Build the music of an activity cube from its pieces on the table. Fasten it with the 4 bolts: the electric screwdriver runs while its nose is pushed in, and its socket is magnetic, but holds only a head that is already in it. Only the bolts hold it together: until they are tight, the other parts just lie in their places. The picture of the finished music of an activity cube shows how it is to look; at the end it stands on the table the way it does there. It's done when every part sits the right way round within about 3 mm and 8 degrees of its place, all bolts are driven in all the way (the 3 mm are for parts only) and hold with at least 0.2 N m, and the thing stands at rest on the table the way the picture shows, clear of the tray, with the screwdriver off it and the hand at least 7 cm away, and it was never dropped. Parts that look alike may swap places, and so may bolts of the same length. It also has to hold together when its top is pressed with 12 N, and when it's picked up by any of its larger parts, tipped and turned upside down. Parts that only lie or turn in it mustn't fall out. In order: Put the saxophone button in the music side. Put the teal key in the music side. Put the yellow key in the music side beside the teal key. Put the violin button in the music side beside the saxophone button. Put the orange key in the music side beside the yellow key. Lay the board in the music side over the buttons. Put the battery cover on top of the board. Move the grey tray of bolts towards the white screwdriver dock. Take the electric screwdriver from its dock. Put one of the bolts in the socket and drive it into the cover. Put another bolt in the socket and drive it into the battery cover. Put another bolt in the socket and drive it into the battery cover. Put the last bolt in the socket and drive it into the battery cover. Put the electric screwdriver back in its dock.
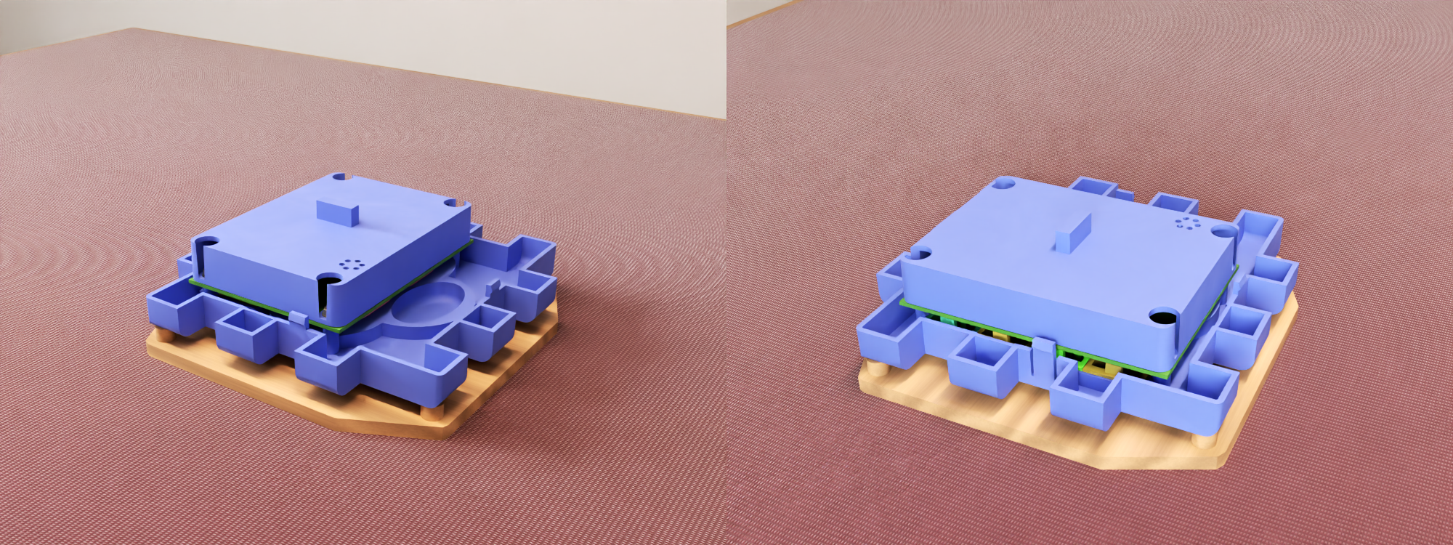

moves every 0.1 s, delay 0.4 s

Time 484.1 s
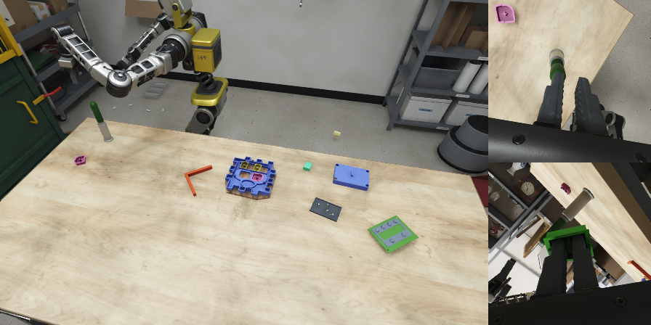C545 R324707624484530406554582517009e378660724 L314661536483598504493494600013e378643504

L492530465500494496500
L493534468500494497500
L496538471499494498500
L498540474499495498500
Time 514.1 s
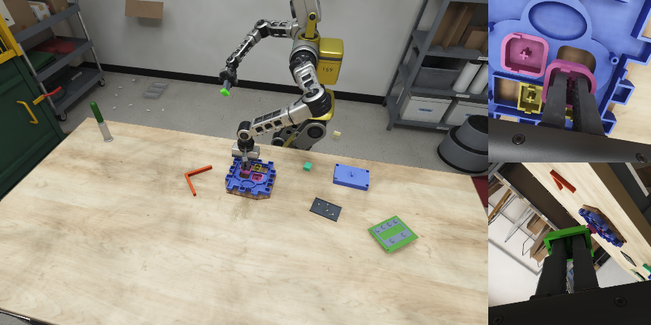C545 R475707592484530406554582517009e529660692 L503731470501600500404501527008e564639464

L499504499
hold
hold
hold
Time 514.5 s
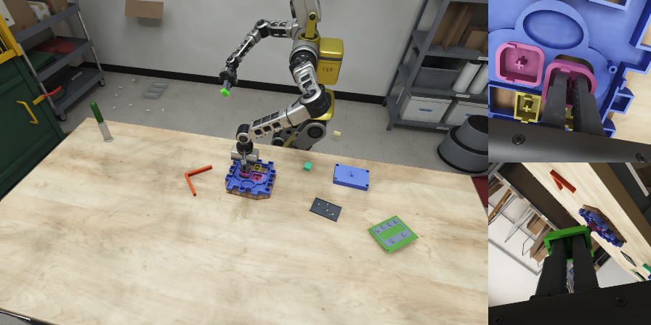C545 R475707592484530406554582517009e529660692 L502733469501600500404501528008e563640464

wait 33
L500501500
hold
L499502500
L499503500
L500504500
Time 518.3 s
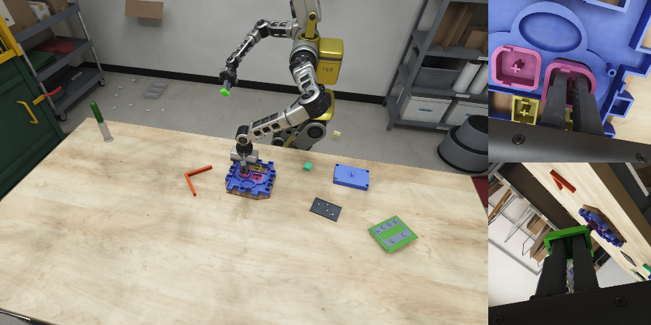C545 R475707592484530406554582517009e529660692 L502734468501600500404501528008e562640464

L500503500
L500503500
L500505500
L500506499
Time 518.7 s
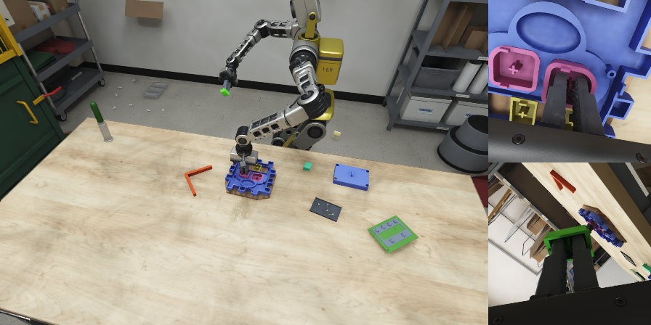C545 R475707592484530406554582517009e529660692 L501736468501600500404501528008e561640464

L500505500
L500505500
L500505500
L500504500
